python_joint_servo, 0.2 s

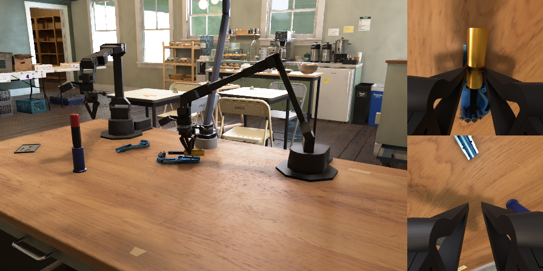R joints 28 -2 103 0 78 60, 366 -308 169, 1 0 -100, 53 85 1, 19. L joints 71 25 89 -4 70 3, 216 59 48, 3 9 -100, 94 35 6, 24. Camera 1244 776 450, -81 -52 -26, -54 84 0
right.servo_j([0.489, -0.035, 1.797, -0.003, 1.368, 1.042])
right.gripper.move(0.019)
left.servo_j([1.237, 0.436, 1.561, -0.065, 1.216, 0.047])
left.gripper.move(0.024)

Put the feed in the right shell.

right.gripper.move(0.018)
left.servo_j([1.241, 0.447, 1.561, -0.066, 1.209, 0.054])
left.gripper.move(0.014)
